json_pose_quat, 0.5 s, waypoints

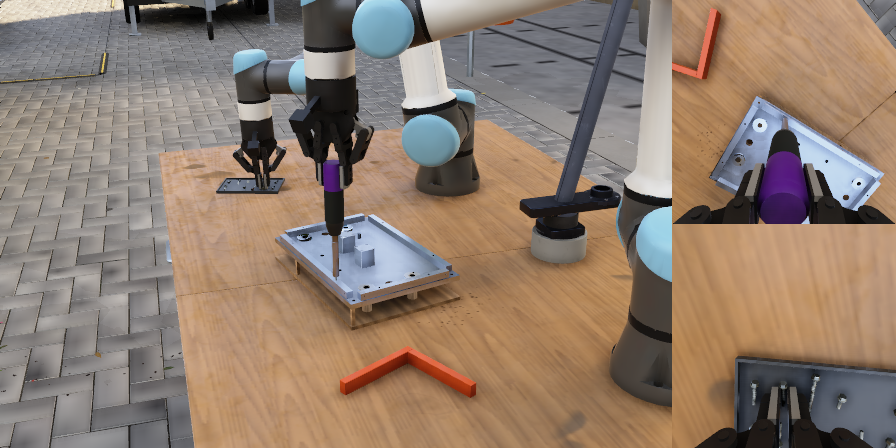R 478 -540 788, -3 0 -100, 96 -26 -3, 6. L 449 97 1004, 0 0 -100, 71 -71 0, 31. Camera 708 1235 1393, -21 -90 -38, -97 24 -4
{"right": {"position": [0.478, -0.540, 0.788], "rotation": [0.012, -0.795, -0.607, 0.012], "gripper": 0.006}, "left": {"position": [0.449, 0.097, 1.004], "rotation": [0.000, -0.924, -0.383, -0.002], "gripper": 0.031}}

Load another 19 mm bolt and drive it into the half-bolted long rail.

{"right": {"position": [0.478, -0.540, 0.787], "gripper": 0.000}, "left": {"position": [0.449, 0.097, 0.995], "rotation": [0.001, -0.924, -0.382, -0.002], "gripper": 0.000}}
